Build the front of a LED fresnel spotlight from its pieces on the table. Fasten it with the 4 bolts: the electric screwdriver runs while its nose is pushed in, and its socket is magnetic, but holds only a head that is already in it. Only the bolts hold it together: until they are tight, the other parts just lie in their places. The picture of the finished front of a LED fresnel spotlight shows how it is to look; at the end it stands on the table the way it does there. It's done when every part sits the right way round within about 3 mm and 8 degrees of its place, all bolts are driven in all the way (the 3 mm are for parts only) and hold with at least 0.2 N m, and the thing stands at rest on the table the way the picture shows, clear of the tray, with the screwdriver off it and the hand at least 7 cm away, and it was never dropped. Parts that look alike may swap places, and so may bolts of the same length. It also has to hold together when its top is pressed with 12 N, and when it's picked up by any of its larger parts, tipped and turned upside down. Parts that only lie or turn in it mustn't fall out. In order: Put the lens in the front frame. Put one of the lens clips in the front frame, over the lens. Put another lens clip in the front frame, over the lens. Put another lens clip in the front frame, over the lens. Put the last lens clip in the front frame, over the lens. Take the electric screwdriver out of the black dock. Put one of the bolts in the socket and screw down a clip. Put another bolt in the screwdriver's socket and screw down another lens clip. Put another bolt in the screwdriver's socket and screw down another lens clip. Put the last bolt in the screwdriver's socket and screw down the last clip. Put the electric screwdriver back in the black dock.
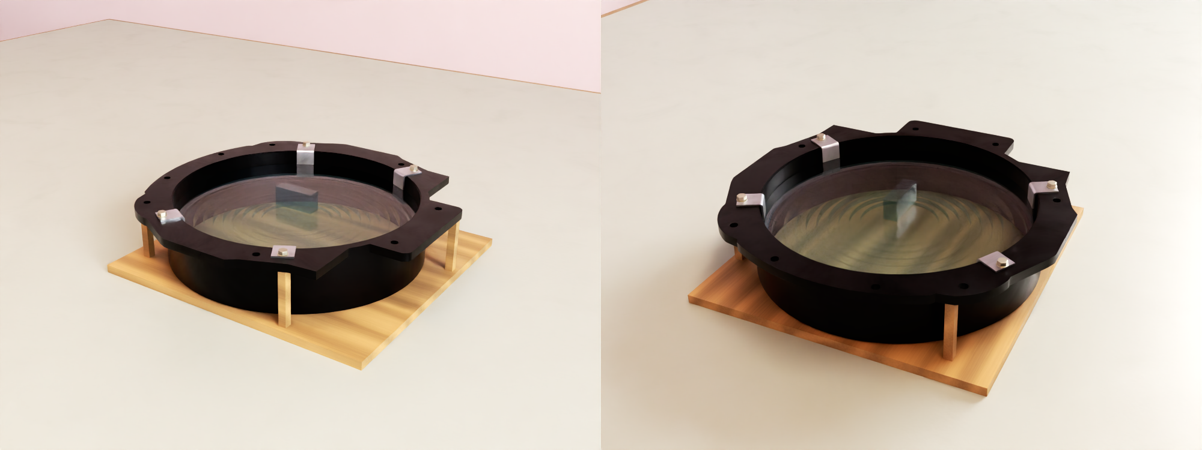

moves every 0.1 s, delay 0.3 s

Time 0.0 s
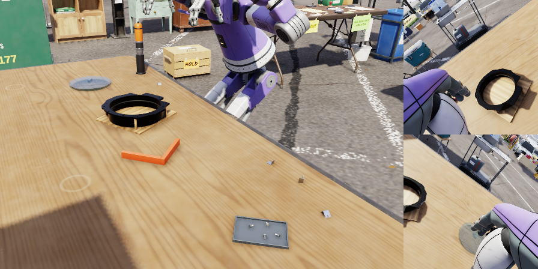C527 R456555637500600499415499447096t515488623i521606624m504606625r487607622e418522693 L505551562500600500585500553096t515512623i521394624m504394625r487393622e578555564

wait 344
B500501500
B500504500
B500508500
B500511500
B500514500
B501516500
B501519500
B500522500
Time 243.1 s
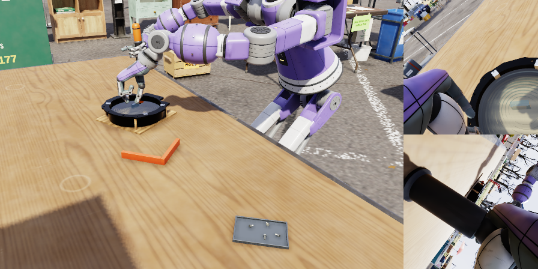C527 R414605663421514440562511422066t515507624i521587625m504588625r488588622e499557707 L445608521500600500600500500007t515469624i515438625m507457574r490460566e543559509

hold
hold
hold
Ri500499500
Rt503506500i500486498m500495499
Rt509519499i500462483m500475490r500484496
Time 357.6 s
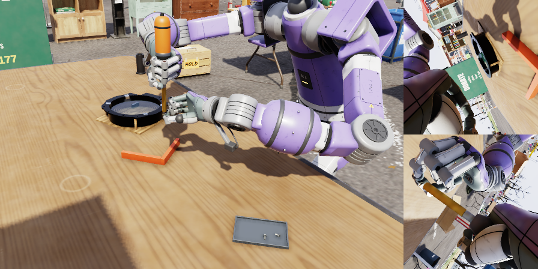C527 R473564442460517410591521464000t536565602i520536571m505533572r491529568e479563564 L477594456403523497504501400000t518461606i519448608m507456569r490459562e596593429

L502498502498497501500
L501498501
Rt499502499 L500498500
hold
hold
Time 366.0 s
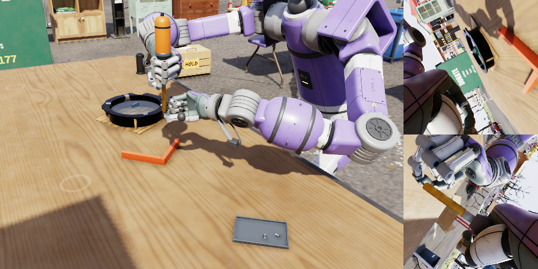C527 R473564442460517410591521464000t535563603i520536571m505533572r491529568e479563564 L478593457403520488511495401000t517460606i519449607m507456569r490459562e598591428

R500493511501501500500 L508507498500499499500t502489494i502509494m500500497r500499498
R498500524501502500500 L517505495502498496500t502484490i503514491r500499497
R497509537500503499500e499501540 L522504488506494492500t502485490i503513491r500500498
R495515547500504499500 L520505478511489485500t501491494i501507495m500500502r500501502
R495516550501504500500 L516508469515485480500t500500498i500498499m500502504r500501505e515475486
R494517552501504500500r499511483 L514509462517482480500t500505501i498493501m500500507r500501506
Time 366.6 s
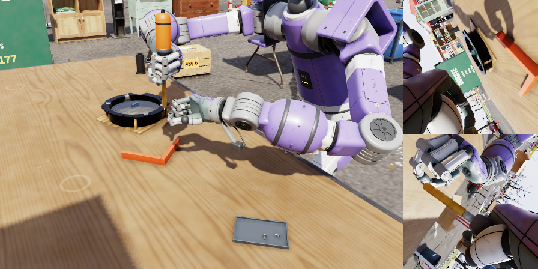C527 R473563446459517410590521463000t535563603i520536571m505533572r491529568e478562569 L481596456403522487512496401000t518459606i519449607m507456567r490458560e602591428

R494517553501504499500 L516510460517480481500t500505501r500500505
R495516552501505499500 L519510462516479482500
R496517550501505500500 L520510464516477483500r500500501
R496518550501504500500 L520510464515476485500
R496519552501504500500 L522511464515475486500
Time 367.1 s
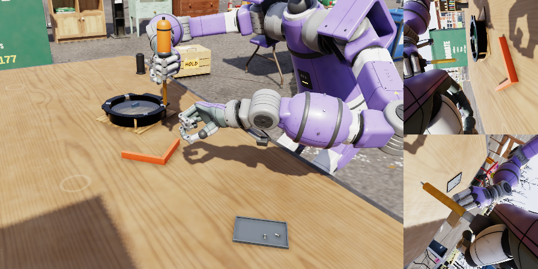C527 R469572475452516414587520455000t535563603i520536571m505533572r491529568e482565601 L492602437423558472544515411000t518463606i519443608m507456573r490460566e612579422

R495518553500504499500i500508484 L525511464516474487500
R495517552500504499500 L526510465516474489500
R495516551501504500500 L528510467515473490500
R495516549501504500500 L529510469514473491500
R495516546501504499500 L530509470514472492500
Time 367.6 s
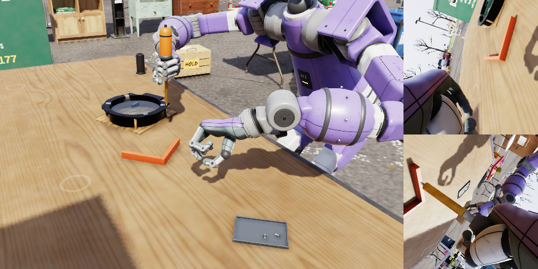C527 R467581499445516418583521449000t535563603i520536571m505533572r491529568e493565621 L504608420452581466578521441000t518463606i519443608m507456574r490460566e619574421

R495514540501504499500 L532508470514471493500
R497509527r499511484 L533508472514472494500
R498505516500502500500 L533509473514471494500
R499502507500501500500 L533509474513470495500
L534509476512470496500
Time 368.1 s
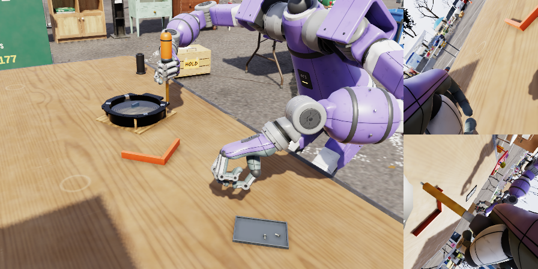C527 R464589523440517422580520443000t535563603i520536571m505533572r491529568e506555637 L521613404481594473598517490000t518464606i519443608m507456574r490460566e628568421

L535509478512470496500
L532511481511472497500
L525517486508479499500
L516521491505487499500
L508520495502493500500
